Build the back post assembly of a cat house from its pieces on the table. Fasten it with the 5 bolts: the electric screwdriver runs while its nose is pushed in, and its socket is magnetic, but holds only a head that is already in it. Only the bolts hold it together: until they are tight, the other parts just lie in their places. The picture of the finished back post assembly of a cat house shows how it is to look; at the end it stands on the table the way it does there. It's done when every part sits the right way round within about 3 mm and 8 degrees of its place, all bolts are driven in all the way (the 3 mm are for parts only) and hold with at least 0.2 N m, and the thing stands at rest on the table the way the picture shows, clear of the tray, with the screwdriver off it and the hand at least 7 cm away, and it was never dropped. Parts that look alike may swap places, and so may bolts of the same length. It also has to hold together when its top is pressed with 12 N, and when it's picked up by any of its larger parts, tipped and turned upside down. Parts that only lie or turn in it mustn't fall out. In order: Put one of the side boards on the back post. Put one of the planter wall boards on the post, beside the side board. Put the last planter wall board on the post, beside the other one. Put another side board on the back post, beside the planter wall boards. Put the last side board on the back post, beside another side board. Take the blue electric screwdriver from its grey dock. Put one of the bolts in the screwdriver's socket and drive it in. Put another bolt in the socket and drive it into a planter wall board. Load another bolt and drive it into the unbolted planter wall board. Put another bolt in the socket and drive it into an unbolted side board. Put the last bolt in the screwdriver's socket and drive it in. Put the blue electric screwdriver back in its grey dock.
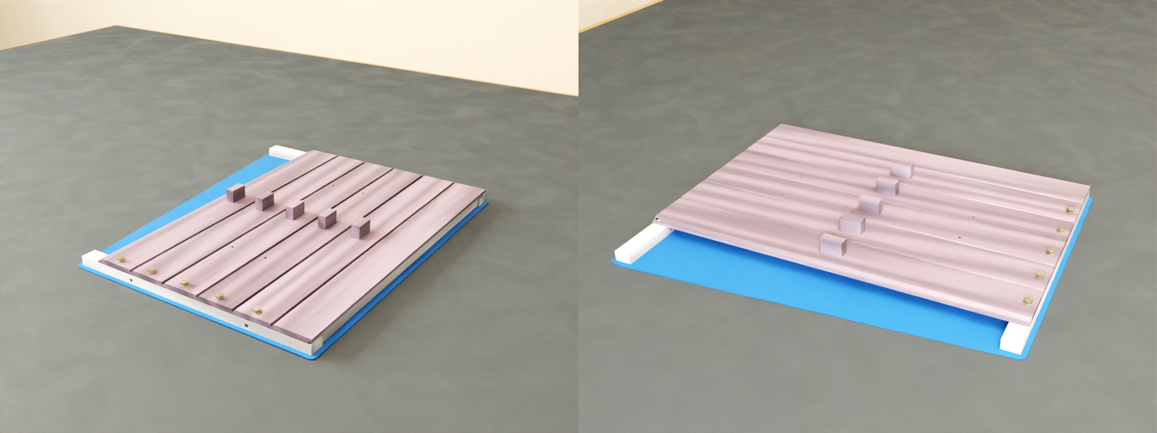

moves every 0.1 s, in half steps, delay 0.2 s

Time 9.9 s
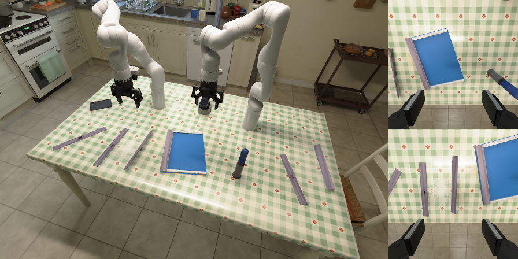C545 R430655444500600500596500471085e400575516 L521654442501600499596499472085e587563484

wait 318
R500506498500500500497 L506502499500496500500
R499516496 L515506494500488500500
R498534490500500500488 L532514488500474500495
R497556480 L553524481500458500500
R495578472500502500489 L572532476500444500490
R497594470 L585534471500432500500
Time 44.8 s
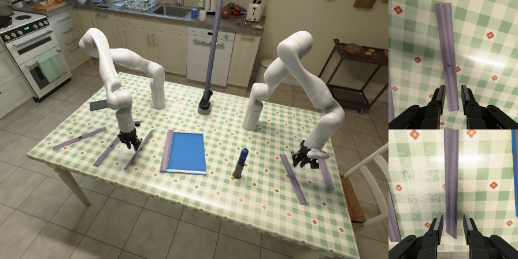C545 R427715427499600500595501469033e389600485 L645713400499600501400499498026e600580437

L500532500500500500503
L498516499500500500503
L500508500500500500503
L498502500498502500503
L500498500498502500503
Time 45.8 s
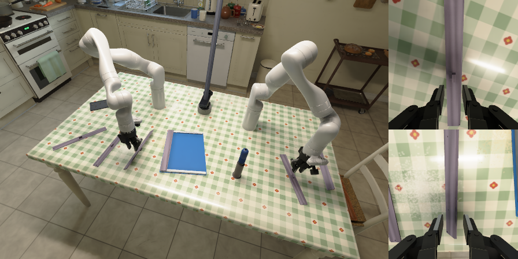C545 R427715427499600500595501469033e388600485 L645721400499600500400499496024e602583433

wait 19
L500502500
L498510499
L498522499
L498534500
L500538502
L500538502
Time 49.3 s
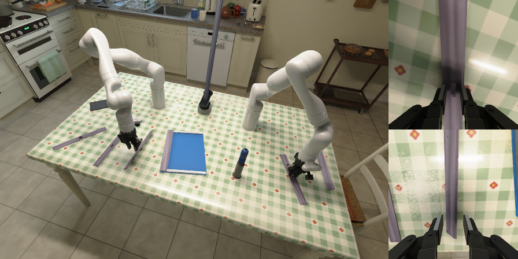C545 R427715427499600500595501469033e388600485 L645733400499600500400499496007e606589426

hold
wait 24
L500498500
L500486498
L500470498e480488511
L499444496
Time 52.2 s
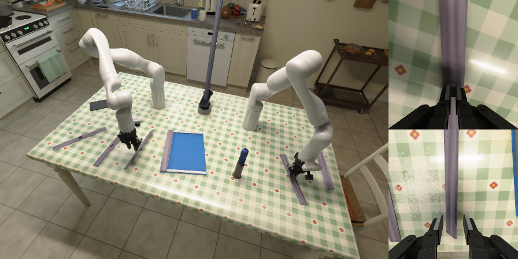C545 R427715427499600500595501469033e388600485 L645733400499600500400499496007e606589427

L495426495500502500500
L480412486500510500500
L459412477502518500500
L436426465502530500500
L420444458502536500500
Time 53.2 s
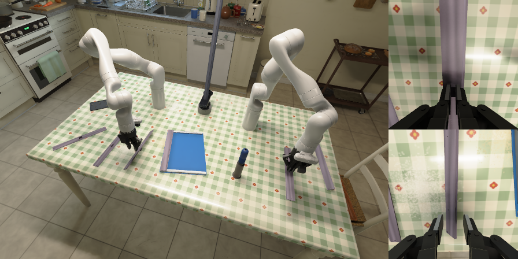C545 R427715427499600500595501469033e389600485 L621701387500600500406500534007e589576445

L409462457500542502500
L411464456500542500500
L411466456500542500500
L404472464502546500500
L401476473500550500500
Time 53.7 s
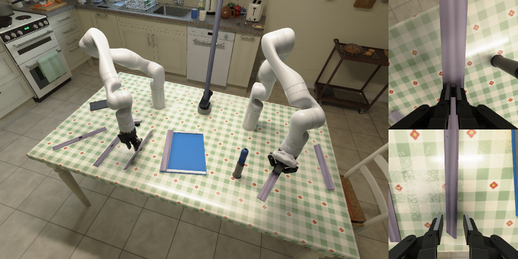C545 R427715427499600500595501469033e389600485 L597691375500600500426500567007e582577445

L394480489500554502500
L392486506500558500500
L392494521500558500500
L391498527498558500500e470498520
L397500526500558502500
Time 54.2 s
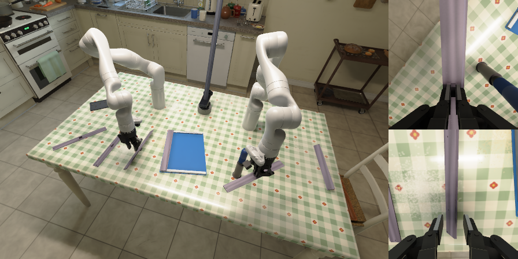C545 R427715427499600500595501469033e389600485 L569686372501600501466499594007e576579446

L397500524500560502500
L394502522500558500500
L393502525500558500500
L394502528500558500500
L397502532500558500500e462514505
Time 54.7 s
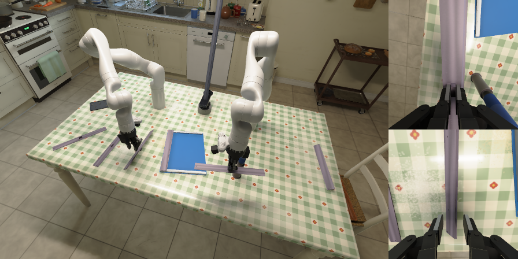C545 R427715427499600500595501469033e389600485 L541686379501600501519499598007e568580448

L400510544500558500500
L406518554500556500500
L417524564500550502500
L426532574500546502500
L433534580500544500500
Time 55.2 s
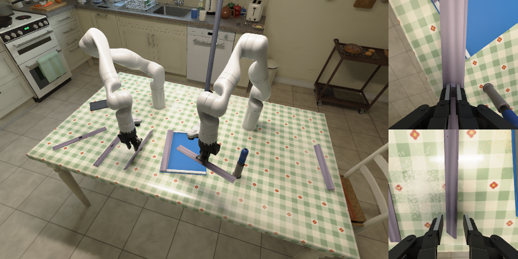C545 R427715427499600500595501469033e389600485 L515688390501600500565499576007e559583450

L438534583500542500500
L443536584500542500500
L443538584500542502500e472502528
L441536587500542502500
L441536587500540500500
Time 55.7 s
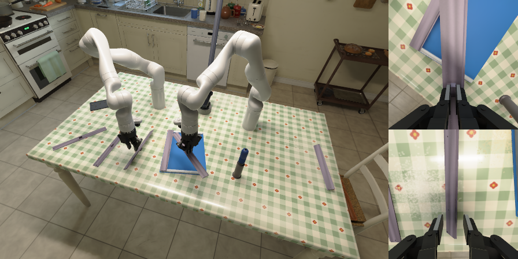C545 R427715427499600500595501469033e388600485 L499698411501600500590499544007e553583457

L443538586500540500500
L443540584500540500500
L447542575500538500500
L455546561500532502500
L472558538500520502500
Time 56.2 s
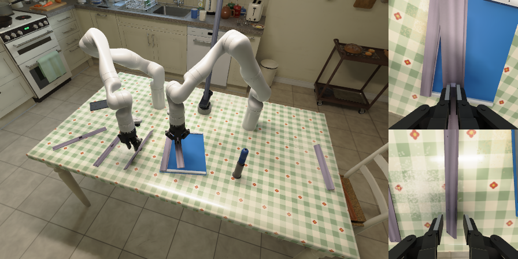C545 R427715427499600500595501469033e389600485 L483708434501600500600499509007e543587462

L488566517500510500500
L498560507
L499546504
L500534500
L502528500
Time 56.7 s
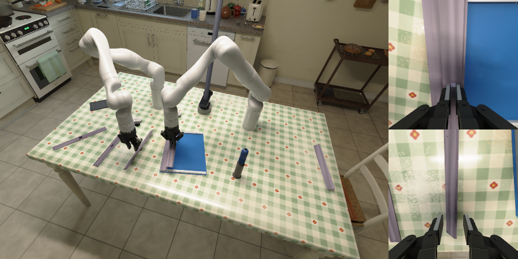C545 R427715427499600500595501469033e388600485 L478723441501600500600499495007e536594461

L502518500
L500512500
L500508500
hold
hold
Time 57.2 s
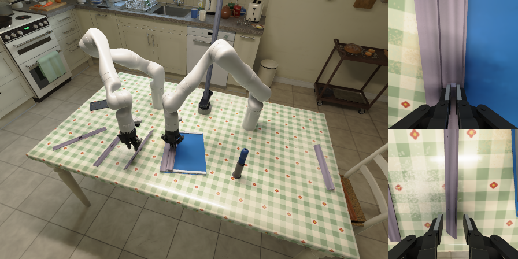C545 R427715427499600500595501469033e389600485 L478729442501600500600499495007e534596460

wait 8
L500502500
L500504500
L502506500
L501504498
L500504498e495504505
L500504498500500500514
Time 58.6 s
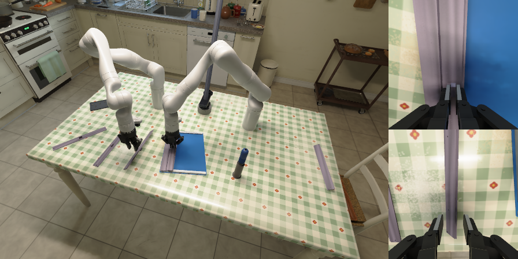C545 R427715427499600500595501469033e388600485 L478730441501600500600499495007e534596459

L500504502500500500506
L500500500
hold
hold
L500500500
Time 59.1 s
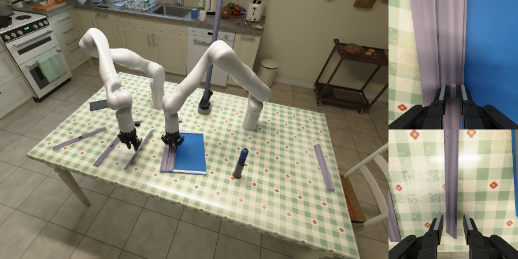C545 R427715427499600500595501469033e388600485 L478730441501600500600499495012e533597460

hold
L498500500
L496500501
L494500501
L496502501
L496502501
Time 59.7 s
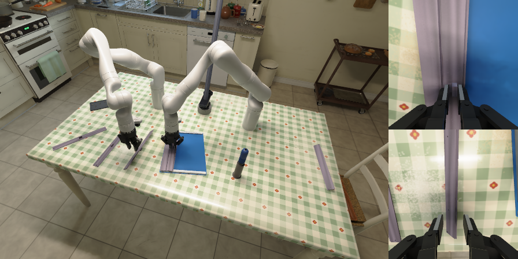C545 R427715427499600500595501469033e389600485 L478730441501600500600499495013e533597460

hold
L498502500
L498500500500500500504
L500500500
L502498500
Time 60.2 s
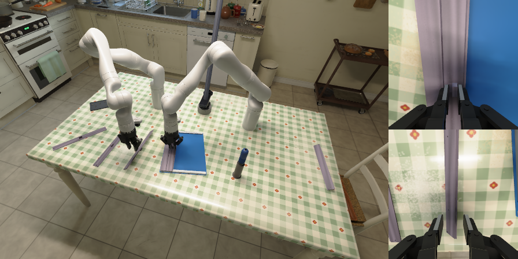C545 R427715427499600500595501469033e388600485 L477730441501600500600499495013e532598460

L506500499500500500497
hold
L502500500
hold
hold
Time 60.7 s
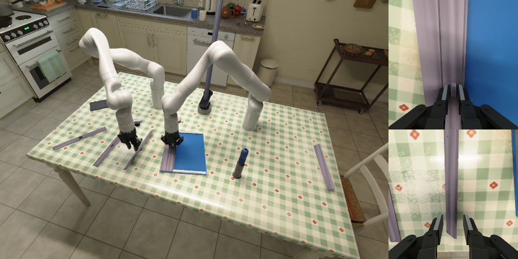C545 R427715427499600500595501469033e388600485 L478730441501600500600499495014e533597460

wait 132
R502506500 L500492500
R502516501 L500482500500500500503
R503530503 L498460500
R500540502 L500438502500500500503
R500544502 L508418498501502506500
R502540501 L519410495505504511500
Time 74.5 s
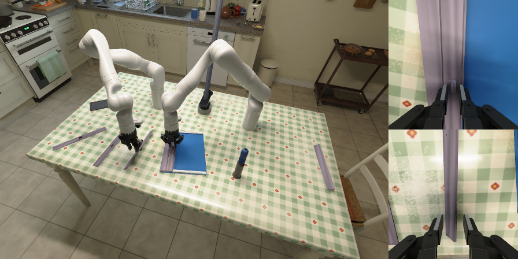C545 R427719427499600500595501468033e388602483 L478725441501600500600499495019e536593461

R502532500 L535414493507508521500
R500528500 L545424497507512529500
R500524500 L550436496506514533503e620438493
R500514500 L549452496507512529500
R498510500 L545460497507510527500
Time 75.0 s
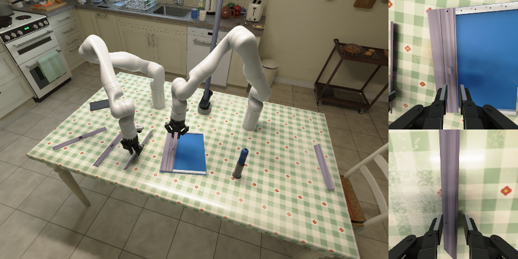C545 R427729427499600500595501469033e388607479 L485703441484599504598516489022e562577460

R498508500500502500467 L543464498507510527500
L540466494504510526500
R501500498500500500500 L537468491504508524500
L533468494504508524505e585494479
R502494500 L532468494504508524500e590500471
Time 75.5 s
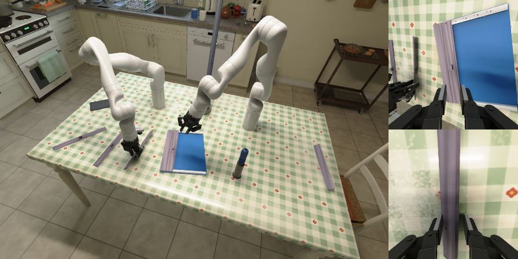C545 R427731427499600500595501468023e388607479 L496693440462592511590540481022e585570459

R508494498 L531472499503508522500e586506472
R502498501 L522478499504506517497
R498496500 L514488499503504512500e546510478
L506496499
L502498500
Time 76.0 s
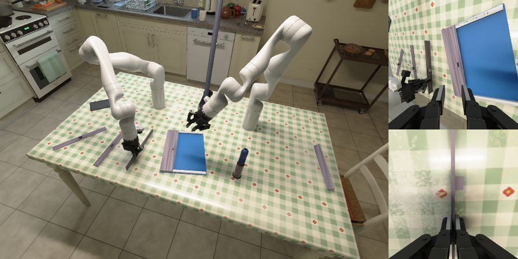C545 R427729427499600500595501468004e388606479 L504685439447583515580555477024e603571454

L500498500502500501500
hold
L500502500
hold
hold
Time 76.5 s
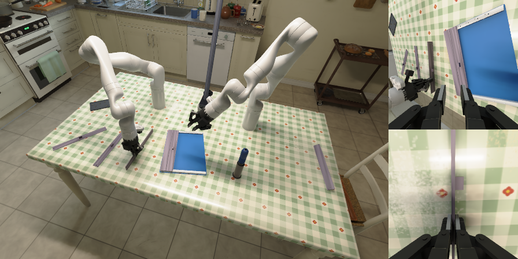C545 R427729427499600500595501468004e388606480 L504685439445582516579557477024e605571453

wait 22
R500498500
R500490500
R500476498
R499452496
R501432498501500498500
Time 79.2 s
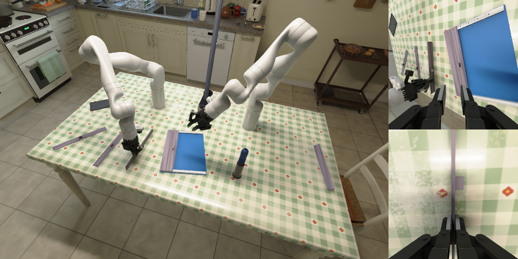C545 R427728427499600500595501468004e388605481 L504685439445582516579557477024e605571453

R510414500498500492500
R526410504496500484500
R549424508493498473500
R570446509490498461500
R581468511487498456500e433530544
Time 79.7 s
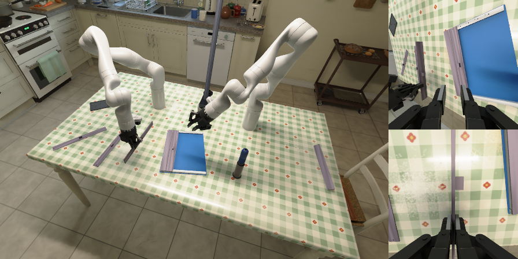C545 R431708427507600497595493468004e386597492 L504685439445582516579557477024e605571452

R585480510486498452500
R587488511486498450500
R587488511486500450500
R588488513486500452500
R587488511484498452500
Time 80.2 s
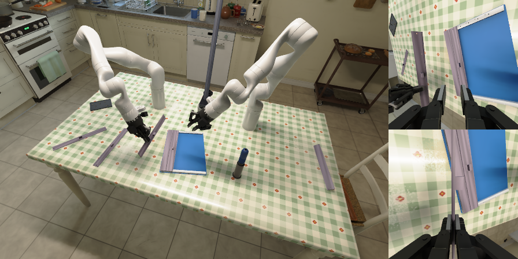C545 R452700430544589486585454473004e369608501 L504685439445582516579557477024e605571452

R588486507484498452500
R589486503487500456500
R586490497490500467500
R580496490495500481500
R566498486498500490500
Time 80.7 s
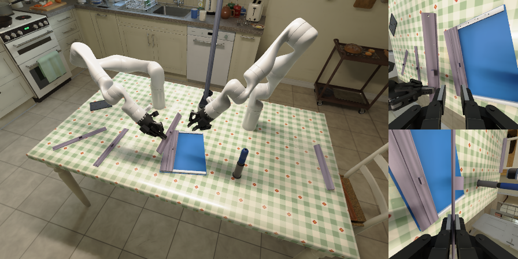C545 R474697432574563477560422482004e357629499 L504685439445582516579557477024e605571453

R552500487
R535502491
R524502496
R510502498
hold
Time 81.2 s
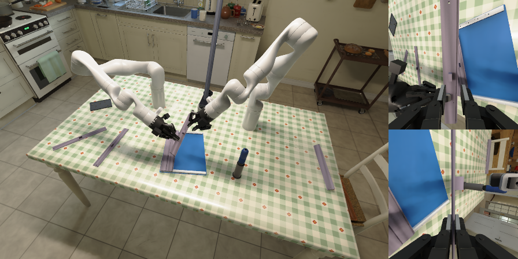C545 R487697429578558476556419483004e363629489 L504685439445582516579557477024e605571453

hold
hold
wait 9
L496506501
L490516502e498512476
L483528504e496522458
